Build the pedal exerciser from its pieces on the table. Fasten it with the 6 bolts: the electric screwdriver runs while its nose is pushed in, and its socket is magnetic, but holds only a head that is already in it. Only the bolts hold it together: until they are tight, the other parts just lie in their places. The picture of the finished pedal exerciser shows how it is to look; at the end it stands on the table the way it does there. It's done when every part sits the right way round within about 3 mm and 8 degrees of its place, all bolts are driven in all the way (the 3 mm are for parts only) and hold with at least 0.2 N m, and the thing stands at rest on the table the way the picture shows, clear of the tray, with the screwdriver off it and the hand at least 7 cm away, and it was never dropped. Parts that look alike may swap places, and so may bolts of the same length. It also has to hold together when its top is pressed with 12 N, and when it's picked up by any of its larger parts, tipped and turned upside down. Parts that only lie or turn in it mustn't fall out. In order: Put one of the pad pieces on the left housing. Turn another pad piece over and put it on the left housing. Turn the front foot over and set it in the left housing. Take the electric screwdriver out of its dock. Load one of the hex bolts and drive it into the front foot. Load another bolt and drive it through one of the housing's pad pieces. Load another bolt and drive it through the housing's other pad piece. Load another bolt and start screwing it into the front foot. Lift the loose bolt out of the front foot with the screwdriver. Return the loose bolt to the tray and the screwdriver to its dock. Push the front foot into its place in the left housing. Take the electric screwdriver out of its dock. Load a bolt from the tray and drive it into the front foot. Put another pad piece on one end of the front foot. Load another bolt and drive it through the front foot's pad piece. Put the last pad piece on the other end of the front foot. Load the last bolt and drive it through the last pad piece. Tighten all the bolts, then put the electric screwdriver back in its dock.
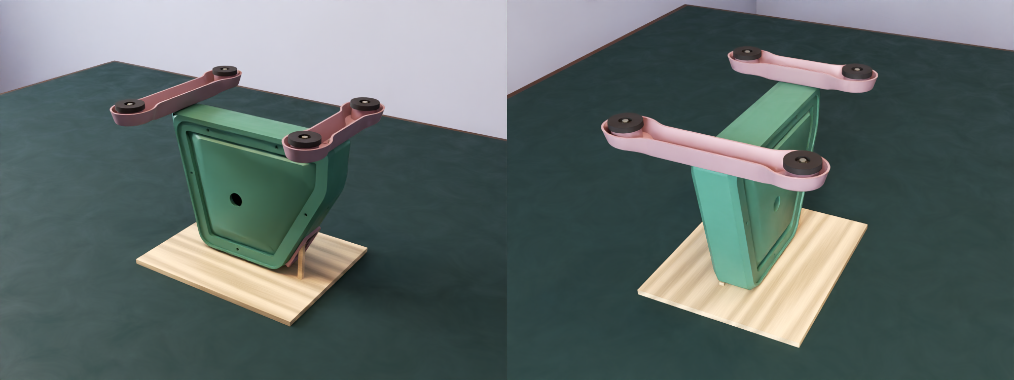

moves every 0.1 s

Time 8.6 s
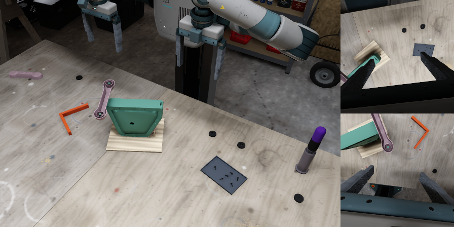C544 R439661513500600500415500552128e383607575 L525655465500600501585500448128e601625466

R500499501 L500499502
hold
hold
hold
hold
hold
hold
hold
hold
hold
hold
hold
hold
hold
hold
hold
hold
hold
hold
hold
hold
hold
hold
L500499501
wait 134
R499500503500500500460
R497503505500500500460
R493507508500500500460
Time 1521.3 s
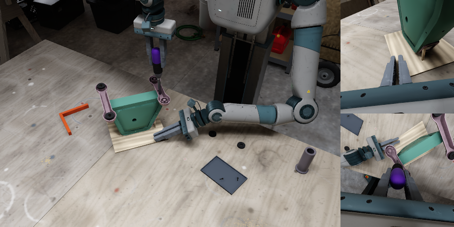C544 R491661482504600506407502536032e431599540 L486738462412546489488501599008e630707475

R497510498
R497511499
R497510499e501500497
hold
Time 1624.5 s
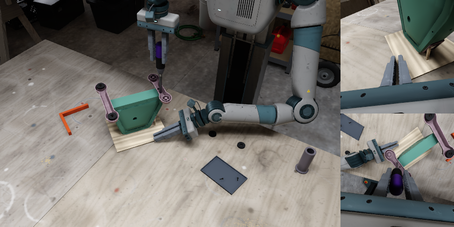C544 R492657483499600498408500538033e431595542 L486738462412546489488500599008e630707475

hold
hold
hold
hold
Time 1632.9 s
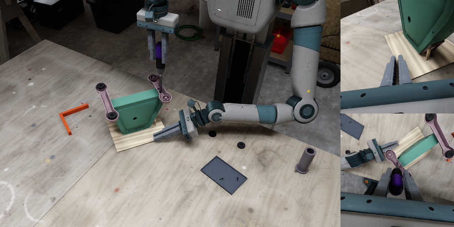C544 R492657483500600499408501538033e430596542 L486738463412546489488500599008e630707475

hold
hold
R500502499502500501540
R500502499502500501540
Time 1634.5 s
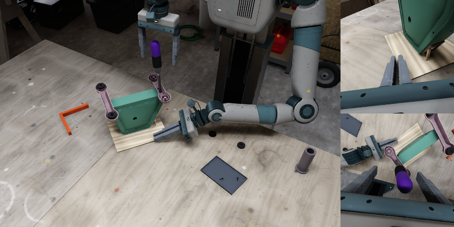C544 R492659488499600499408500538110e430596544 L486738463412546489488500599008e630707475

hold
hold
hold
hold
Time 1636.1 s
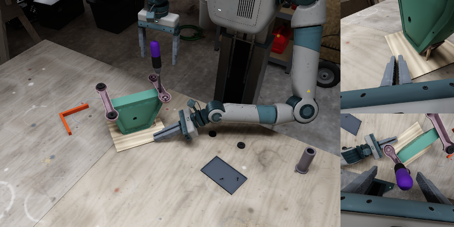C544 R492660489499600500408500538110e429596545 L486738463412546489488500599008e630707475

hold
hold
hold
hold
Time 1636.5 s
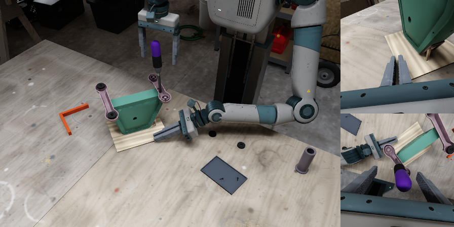C544 R492660489499600500408499538110e429596545 L486738463412546489488500599008e630707475

hold
hold
hold
hold
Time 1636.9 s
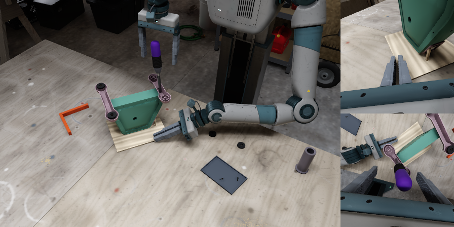C544 R492660489499600500408500538110e429596545 L486738463412546489488500599008e630707475

hold
hold
hold
hold
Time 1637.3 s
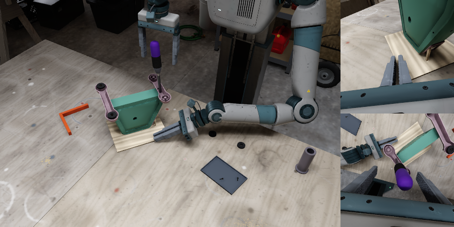C544 R492660489499600500408500538110e429596545 L486738463412546489488500599008e630707475

hold
hold
hold
hold
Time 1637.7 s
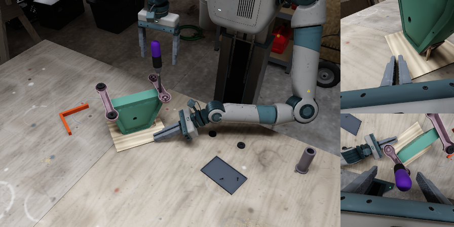C544 R492660489499600500408499538110e429596545 L486738463412546489488500599008e630707475

hold
hold
hold
hold
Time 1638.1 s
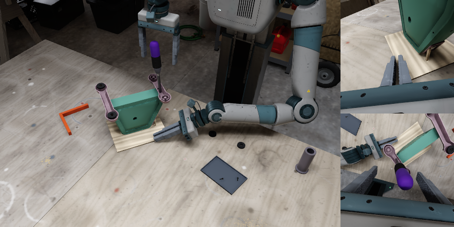C544 R492660489499600500408500538110e429596545 L486738463412546489488500599008e630707475

hold
hold
hold
hold
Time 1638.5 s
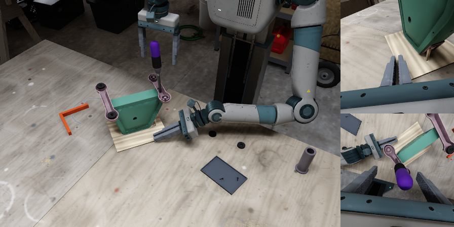C544 R492660489499600500408500538110e429596545 L486738463412546489488500599008e630707475

hold
hold
hold
hold
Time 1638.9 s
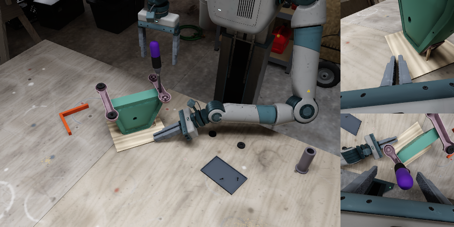C544 R492660489499600500408499538110e429596545 L486738463412546489488500599008e630707475

hold
hold
hold
hold
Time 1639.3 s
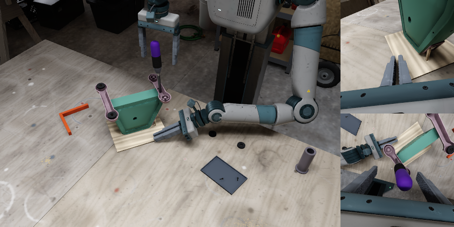C544 R492660489499600500408500538110e429596545 L486738463412546489488500599008e630707475

hold
hold
hold
hold
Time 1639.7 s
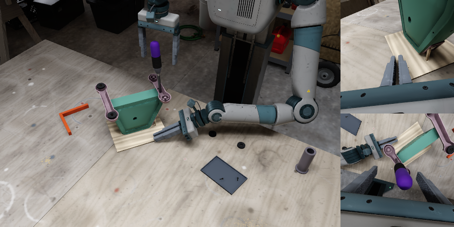C544 R492660489499600500408500538110e429596545 L486738463412546489488500599008e630707475

hold
hold
hold
hold
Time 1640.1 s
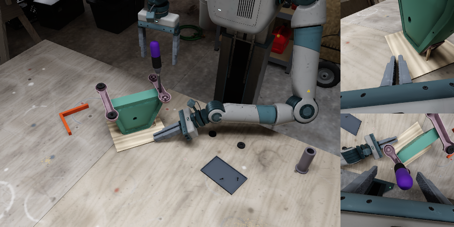C544 R492660489499600500408500538110e429596545 L486738463412546489488500599008e630707475

hold
hold
hold
hold
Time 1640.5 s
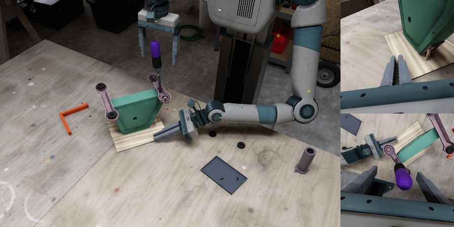C544 R492660489499600500408500538110e429596545 L486738463412546489488500599008e630707475

hold
hold
hold
hold
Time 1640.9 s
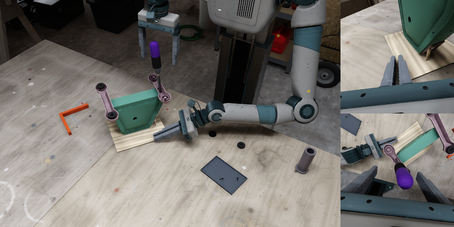C544 R492660489499600500408500538110e429596545 L486738463412546489488500599008e630707475

hold
hold
hold
hold
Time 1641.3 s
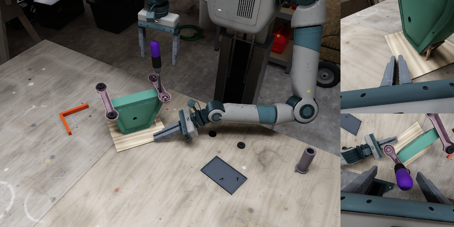C544 R492660489499600500408500538110e429596545 L486738463412546489488500599008e630707475

hold
hold
hold
hold
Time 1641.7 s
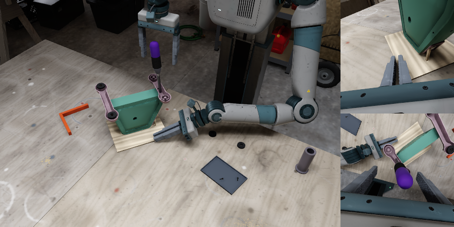C544 R492660489499600500408500538110e429596545 L486738463412546489488500599008e630707475

hold
hold
hold
hold
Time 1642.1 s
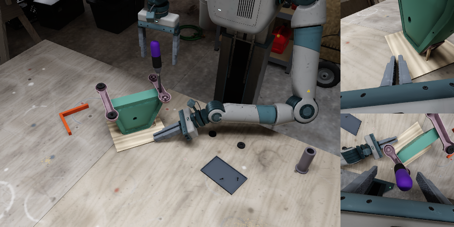C544 R492660489499600500408500538110e429596545 L486738463412546489488500599008e630707475

hold
hold
hold
hold
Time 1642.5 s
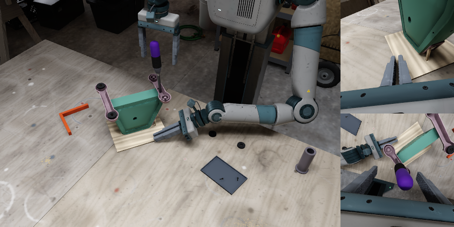C544 R492660489499600500408500538110e429596545 L486738463412546489488500599008e630707475

hold
hold
hold
hold
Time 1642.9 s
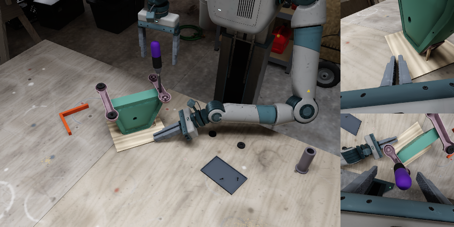C544 R492660489499600500408500538110e429596545 L486738463412546489488500599008e630707475

hold
hold
hold
hold
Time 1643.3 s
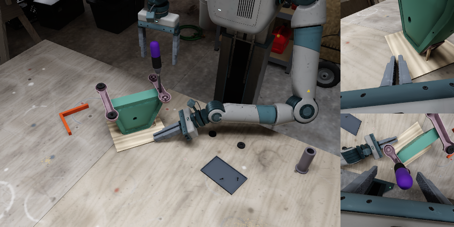C544 R492660489499600500408500538110e429596545 L486738463412546489488500599008e630707475

hold
hold
hold
hold
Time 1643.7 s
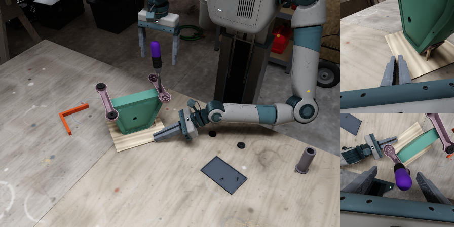C544 R492660489499600500408500538110e429596545 L486738463412546489488500599008e630707475

hold
hold
hold
hold
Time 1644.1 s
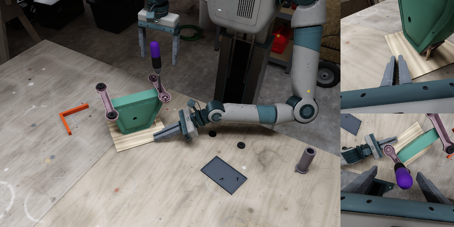C544 R492660489499600500408500538110e429596545 L486738463412546489488500599008e630707475

hold
hold
hold
hold
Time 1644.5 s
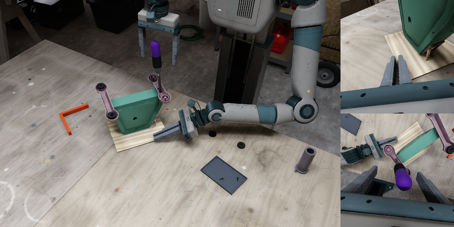C544 R492660489499600500408500538110e429596545 L486738463412546489488500599008e630707475

hold
hold
hold
hold
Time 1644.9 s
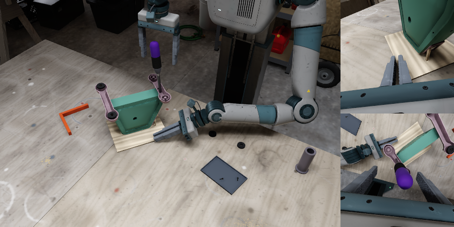C544 R492660489499600500408500538110e429596545 L486738463412546489488500599008e630707475

hold
hold
hold
hold
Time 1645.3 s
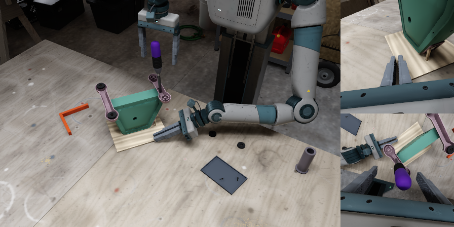C544 R492660489499600500408500538110e429596545 L486738463412546489488500599008e630707475

hold
hold
hold
hold
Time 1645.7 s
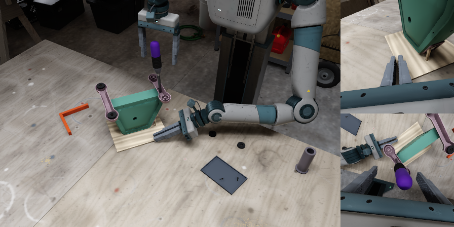C544 R492660489499600500408500538110e429596545 L486738463412546489488500599008e630707475

hold
hold
hold
hold
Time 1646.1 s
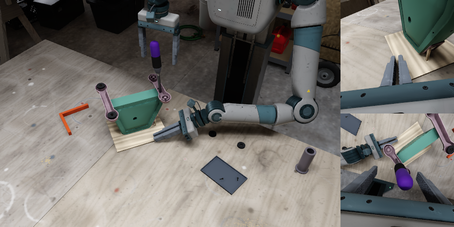C544 R492660489499600500408500538110e429596545 L486738463412546489488500599008e630707475

hold
hold
hold
hold
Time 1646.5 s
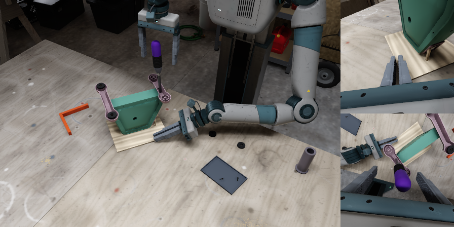C544 R492660489499600500408500538110e429596545 L486738463412546489488500599008e630707475

hold
hold
hold
hold
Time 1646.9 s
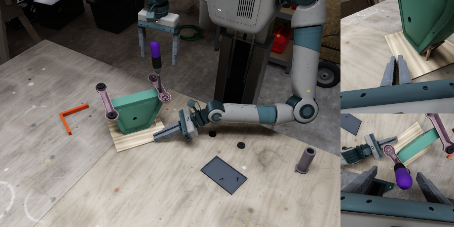C544 R492660489499600500408500538110e429596545 L486738463412546489488500599008e630707475

hold
hold
hold
hold
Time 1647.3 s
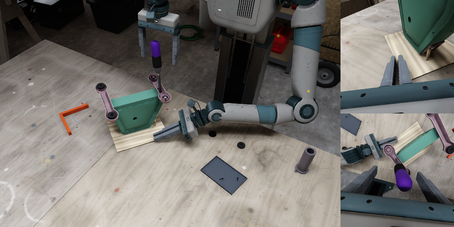C544 R492660489499600500408500538110e429596545 L486738463412546489488500599008e630707475

hold
hold
hold
hold
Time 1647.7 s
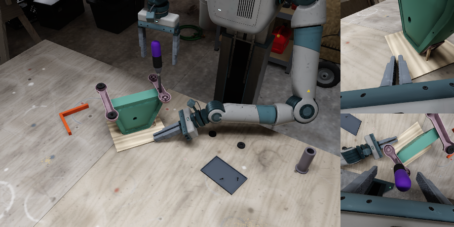C544 R492660489499600500408500538110e429596545 L486738463412546489488500599008e630707475

hold
hold
hold
hold
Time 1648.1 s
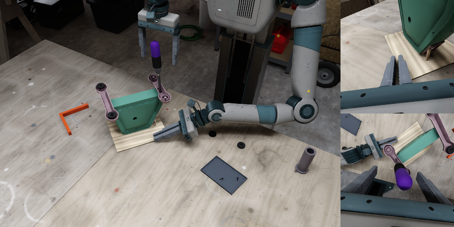C544 R492660489499600500408500538110e429596545 L486738463412546489488500599008e630707475

R499500499500500500460
R499500499500500499460
R498500499499500498460
R496501499498500496485
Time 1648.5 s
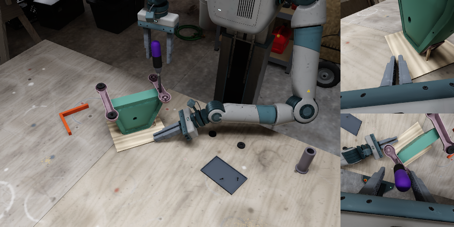C544 R492660488500600499408501538062e429596545 L486738463412546489488500599008e630707475

R494501499497500495500
R494501499497500495500
R495500499498500495500
R496500499
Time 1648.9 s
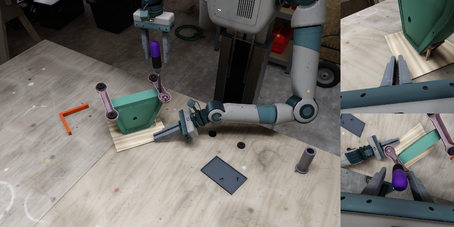C544 R490660488505600497408506538062e426598549 L486738463412546489488500599008e630707475

hold
hold
hold
R499500499500500500460
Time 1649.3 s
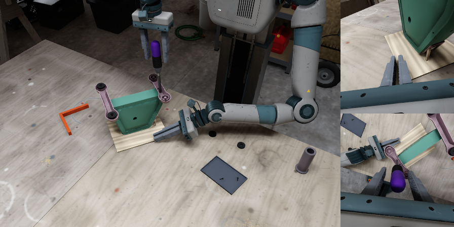C544 R490660488507600496408508538062e426599550 L486738463412546489488500599008e630707475

R499500499500500500460
R499500499500500500460
R499501500500501500490
R499501500500501500490
